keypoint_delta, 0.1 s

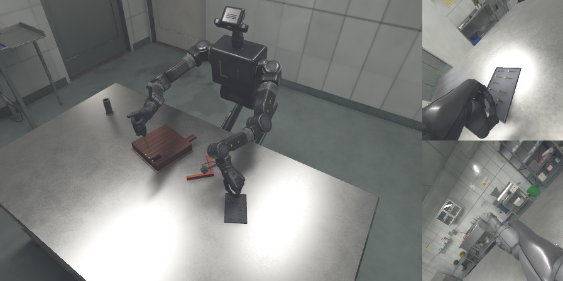R -273 769 907, 43 0 -90, -90 1 -43, 0, tips 65 95 80, 22 48 74, 5 46 74, -12 44 73, -30 50 75. L 99 1038 765, 0 100 0, -72 0 70, 0, tips 18 -40 106, 19 -52 108, 7 -45 64, -10 -43 57, -21 -41 51. Base. Camera 1059, 0 68 73, 100 -1 0

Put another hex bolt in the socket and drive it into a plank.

R495494503499498499499499499t499500500i500500498m500500497r500500497l500500499 L497477505497499497497499497t500496498i501504498m500500499r500500500l501500500 B500500500
